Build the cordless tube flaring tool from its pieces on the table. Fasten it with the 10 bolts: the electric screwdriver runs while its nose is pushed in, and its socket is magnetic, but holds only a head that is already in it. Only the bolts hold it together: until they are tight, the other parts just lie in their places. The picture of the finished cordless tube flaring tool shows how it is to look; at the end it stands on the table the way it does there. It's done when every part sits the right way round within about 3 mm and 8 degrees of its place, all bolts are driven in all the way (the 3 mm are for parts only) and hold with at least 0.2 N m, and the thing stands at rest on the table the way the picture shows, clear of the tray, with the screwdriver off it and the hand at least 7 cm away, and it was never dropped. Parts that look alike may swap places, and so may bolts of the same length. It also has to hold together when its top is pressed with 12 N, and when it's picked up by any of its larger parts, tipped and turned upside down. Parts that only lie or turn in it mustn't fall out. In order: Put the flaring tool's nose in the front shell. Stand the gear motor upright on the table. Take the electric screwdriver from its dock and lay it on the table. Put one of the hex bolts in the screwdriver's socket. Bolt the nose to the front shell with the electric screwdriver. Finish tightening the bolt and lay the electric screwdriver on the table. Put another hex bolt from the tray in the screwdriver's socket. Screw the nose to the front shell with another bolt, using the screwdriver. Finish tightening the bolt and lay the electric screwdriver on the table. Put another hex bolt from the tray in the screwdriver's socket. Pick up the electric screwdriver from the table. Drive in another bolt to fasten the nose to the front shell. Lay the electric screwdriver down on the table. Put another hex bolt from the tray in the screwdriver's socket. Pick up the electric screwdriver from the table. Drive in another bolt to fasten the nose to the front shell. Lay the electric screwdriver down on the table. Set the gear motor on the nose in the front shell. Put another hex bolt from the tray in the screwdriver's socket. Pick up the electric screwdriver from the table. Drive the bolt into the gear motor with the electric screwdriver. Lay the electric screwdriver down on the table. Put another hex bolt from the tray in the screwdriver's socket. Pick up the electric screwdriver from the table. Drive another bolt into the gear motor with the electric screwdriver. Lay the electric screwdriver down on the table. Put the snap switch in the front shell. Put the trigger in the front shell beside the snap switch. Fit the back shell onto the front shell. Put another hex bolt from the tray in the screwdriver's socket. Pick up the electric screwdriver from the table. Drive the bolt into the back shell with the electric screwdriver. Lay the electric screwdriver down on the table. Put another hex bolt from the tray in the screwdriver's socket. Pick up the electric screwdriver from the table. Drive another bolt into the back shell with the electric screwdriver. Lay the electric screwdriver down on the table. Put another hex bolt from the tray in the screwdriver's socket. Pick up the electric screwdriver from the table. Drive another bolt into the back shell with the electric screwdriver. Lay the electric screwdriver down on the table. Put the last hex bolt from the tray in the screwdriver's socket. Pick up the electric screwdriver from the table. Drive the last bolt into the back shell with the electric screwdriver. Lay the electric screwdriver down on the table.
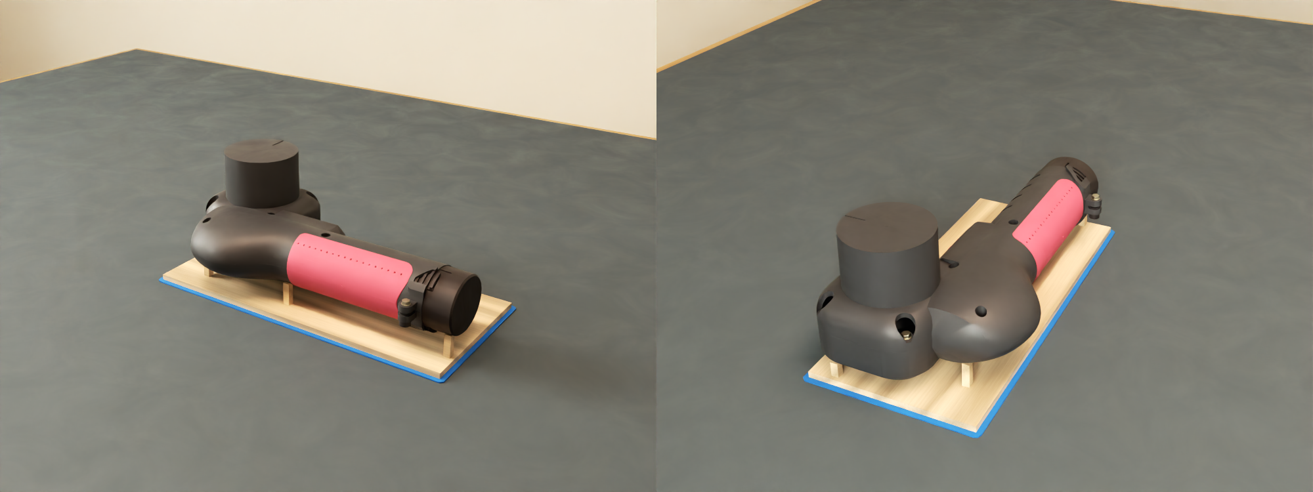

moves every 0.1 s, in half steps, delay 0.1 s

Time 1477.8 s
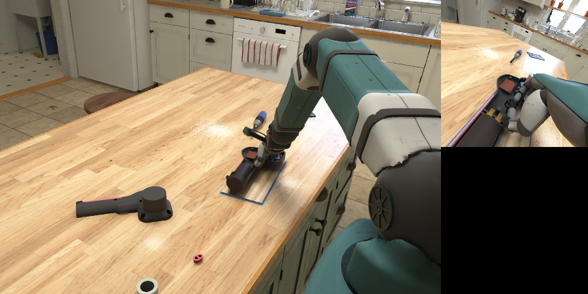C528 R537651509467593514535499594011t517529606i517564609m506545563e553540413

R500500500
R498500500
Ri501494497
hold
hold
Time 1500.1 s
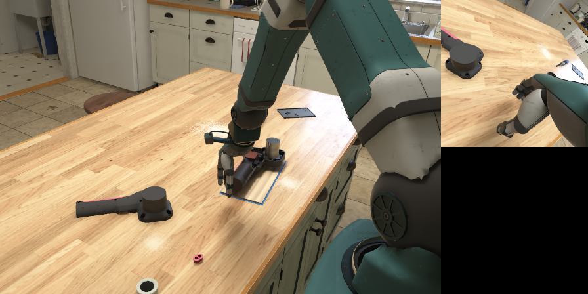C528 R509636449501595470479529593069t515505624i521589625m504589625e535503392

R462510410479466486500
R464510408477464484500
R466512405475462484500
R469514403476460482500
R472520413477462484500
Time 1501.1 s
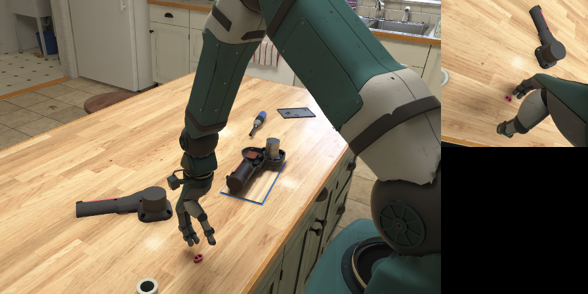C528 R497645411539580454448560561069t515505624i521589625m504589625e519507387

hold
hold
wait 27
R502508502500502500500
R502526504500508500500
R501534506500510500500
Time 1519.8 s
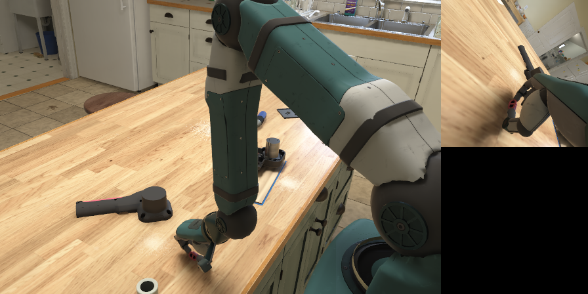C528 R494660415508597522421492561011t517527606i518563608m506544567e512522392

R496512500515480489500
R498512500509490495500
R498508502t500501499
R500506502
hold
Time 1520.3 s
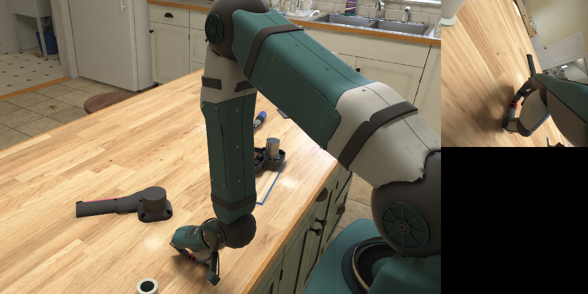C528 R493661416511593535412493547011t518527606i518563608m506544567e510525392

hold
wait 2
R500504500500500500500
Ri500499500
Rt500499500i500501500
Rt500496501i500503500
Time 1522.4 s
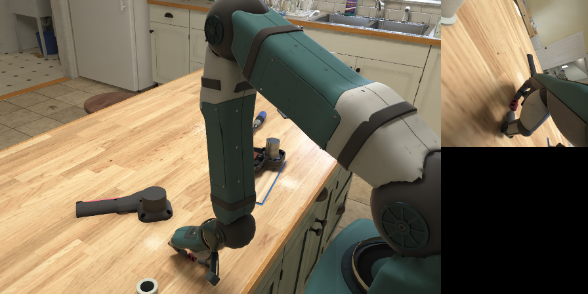C528 R493661416511593534412493547020t517521607i518568608m506544567e511524392

R506468505485522511500t500504499m500500504
R511472509481530514500m500500505
R517480514480534516500m500500505
R517486514483532515500
R513490511487524511500m500500502
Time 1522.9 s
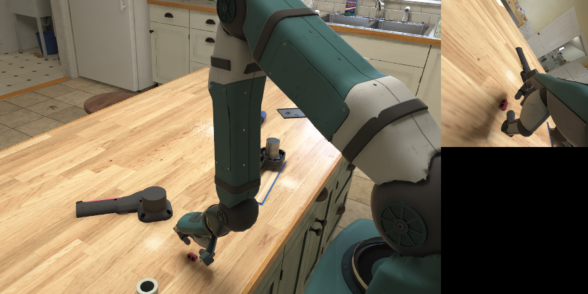C528 R495655417507598520424492565018t517524606i517570608m506543572e515517391

R507494507491514505500
hold
hold
hold
hold
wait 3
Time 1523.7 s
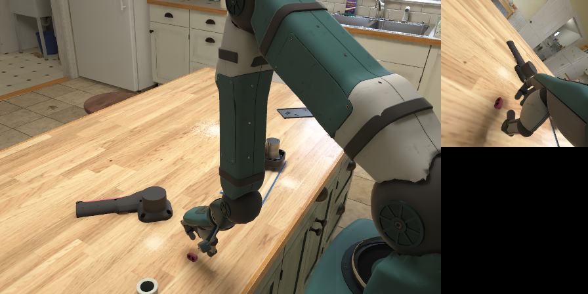C528 R496654418504599512433493574017t517524606i517570608m506543574e517515392

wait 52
Rt501497506i500505507m500500507
Rt501486515i500518516m499508528
Rt500473517i501529515m498535546
Rt500471511i504528507m498559541
Rt500477503i503514502m499554523
Rt498489499i503505500m499531505
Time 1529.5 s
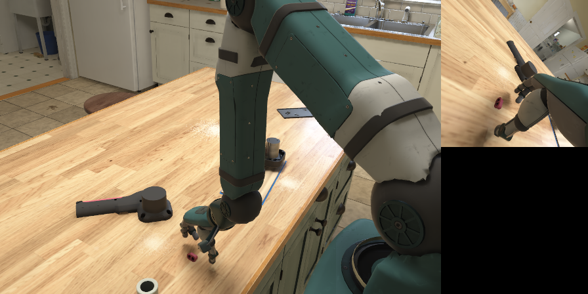C528 R496654418504599512433493574082t518496624i519602625m504585624e517515392

Rt498495499i502503500m500512500
hold
hold
hold
R502498500
R502480498
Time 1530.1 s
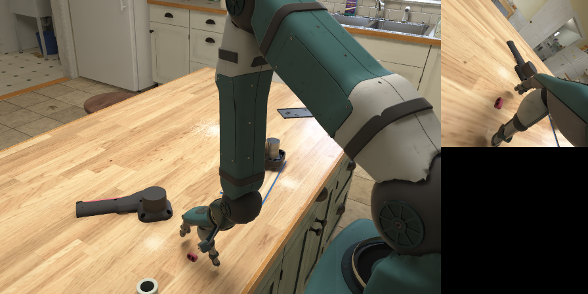C528 R496654418504599512433493574096t516488623i521605625m504606626e517515392

R502460496500496496500t499508502i500496501m500495500
R500456496501482484500t499516502i500488501m500488500
R502466496501468472500t500515501
R502478498499462466500i500493499m500489500
R504486496497458464500t500500499i500500499m500496500
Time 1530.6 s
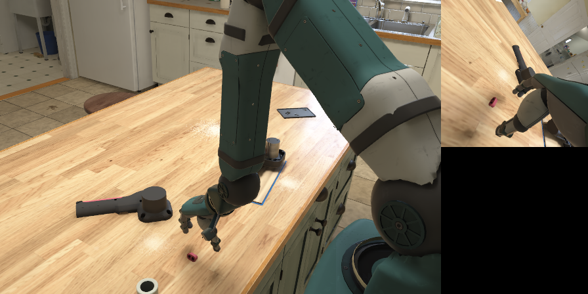C528 R498645417518597515420505560074t515504625i521592626m504594626e520504385

R502490496497456466500t500501500i500497500m500496500
R500490496497456468500t500505500m500499500
R500490496497454470500t500512500i500494500m500497499
R500492496497454472500t500518499i500491500m500496499
R498492498497454472500t500496500i500501500m500499500
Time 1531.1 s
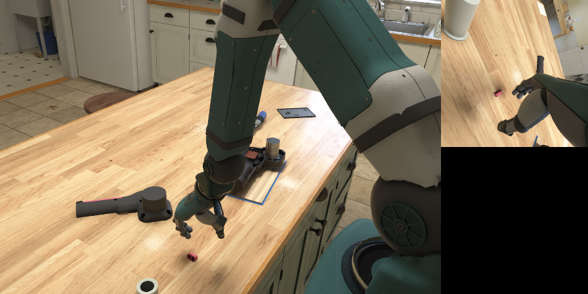C528 R499642416537590524408532524058t515514624i521586626m504589625e521500381

R498492498494454473500
R496492500492452473500
R494492497492452475500
R494494497492452477500
R494496499492452479500
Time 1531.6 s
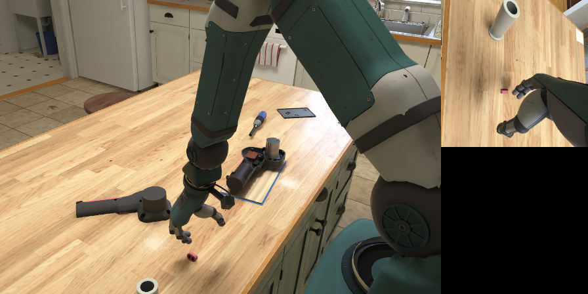C528 R498640416543582537416552483069t515505625i521589626m504589625e519500379

R492498499490450479500
R492498497488450481500
R490498497488450481500
R490500499487452483500
R492510499489460487500
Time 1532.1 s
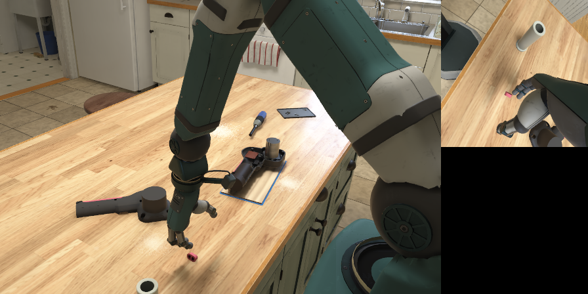C528 R496640416539579547440560447070t515505625i521589626m504589625e517501379

R494524499491470491500
R496532500494482495500
R498532500
R500520500
hold
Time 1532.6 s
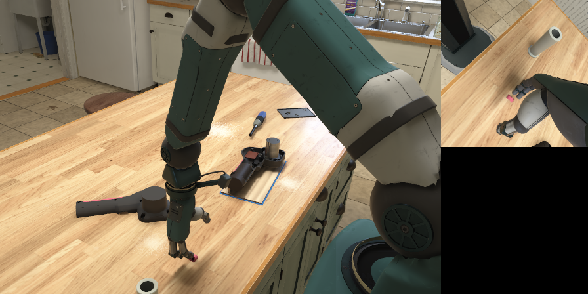C528 R495646416534580549455560434070t515505625i521589626m504589625e513508382

hold
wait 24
R500510500500504500500
R500530500500512500500
R500536502500514500500
R502524502
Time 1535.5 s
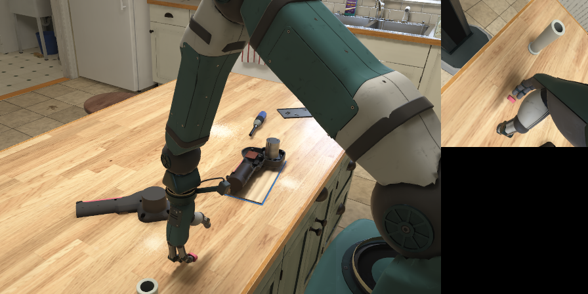C528 R495651416537580547451560437070t515505625i521589626m504589625e511512384

R504508504
R509502509500502500500
R511502511500514500500
R507502507500532500500
R506502503500546500500
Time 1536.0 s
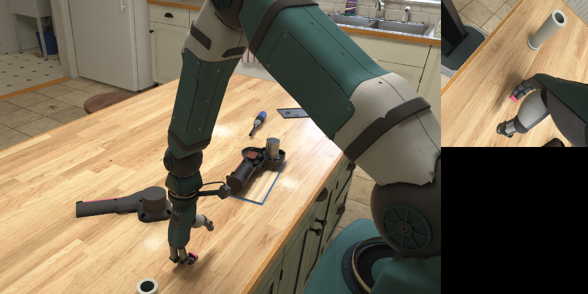C528 R496652418543580542444560443070t515505625i521589626m504589625e512513386

R506502501500552500500
R504502498500554500500i500500499
R504502498502556500500
R504500498502556500500i499501499
R504500496500554500500i499502500
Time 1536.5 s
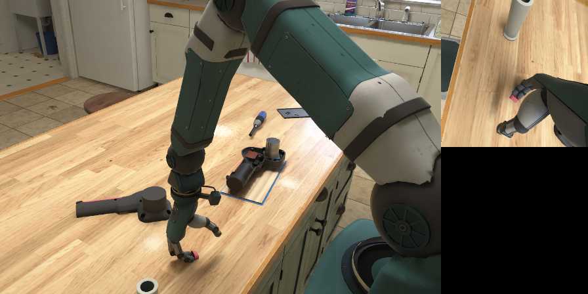C528 R498652416556580521425560472069t515504625i522588625m504589625e513513387

R504500496500552500500
R504500496500552500500
R504500498500550500500
R502500498500544500500
R500492500500532500500
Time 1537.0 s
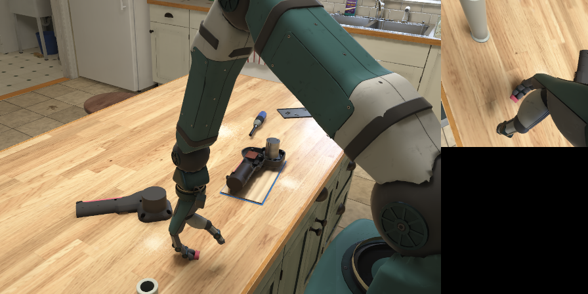C528 R499652415560580493421560509069t515504625i521589625m504589625e515513388

R496478500
R496472502
R498474500
R502480500500500500500i500499500
R502484500
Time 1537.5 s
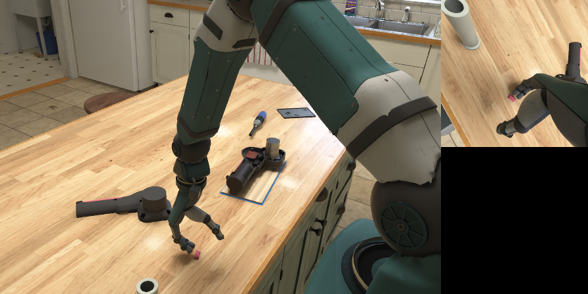C528 R499646414559580487422560517070t515504625i521590625m504589625e516509387

R500490500
hold
R500500500
hold
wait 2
Ri500501501m500499500
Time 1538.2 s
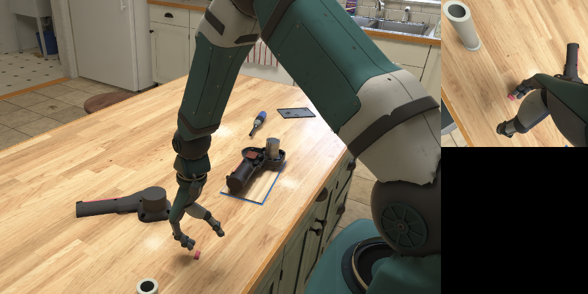C528 R499645414559580487422560517070t515504625i521589625m504589625e517508386

Rt500496500i499505501m500487496
Rt500490500i497511500m501465480
Rt500486499i495513499m501459462
Rt500487498i496511498m501470459
hold
Rt500497499
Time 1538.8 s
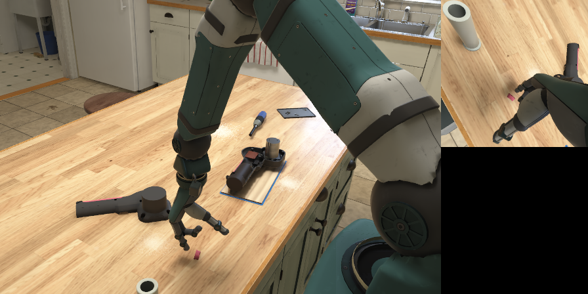C528 R499645414559580487422560517070t515490624i516605624m505545585e517508386

Rm501499494
Rm501500495
hold
R500498500t500510501i499493501
R502486500504506502500t500516500i499487501
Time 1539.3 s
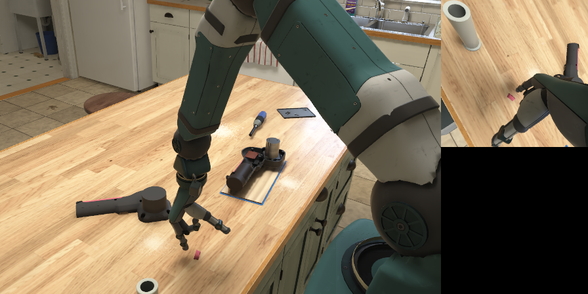C528 R499645414559580487422560517070t515488623i516604624m506543575e517508386

R506476503506516505500t500515498i500488501
R508484503511530509500t500512492i500493498
R510502501515540515500t500513485i500493490
R508512501518546520500t500510486i500490484
R508514499518546522500t501512490i501490484
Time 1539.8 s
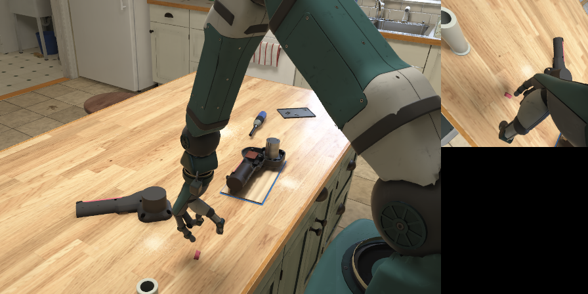C528 R500643415551585483423553536040t515510617i515587624m507543575e520504385

R510514499516546522500i501490490
R510514499516546524500t501505498i500500502
R510516499514546525500t501511497i501495501m500500497
R510516499514544527500t501516495i502488495
R510516499514544527500t501518494i503482490m500500497
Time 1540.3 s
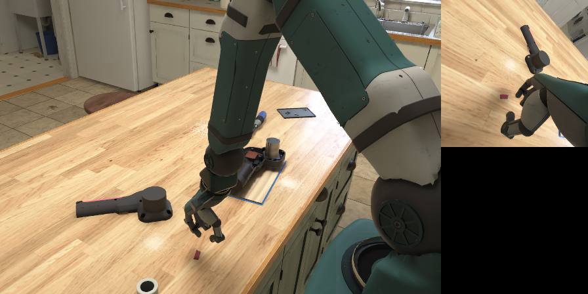C528 R501647414521596480440529575018t517526605i516574610m507543573e523504386

R510518499511544529500t500493502i500501499m500500502
R510518499511542531500
R510518499511542533500
R510518499511540535500
R508520497511538535500
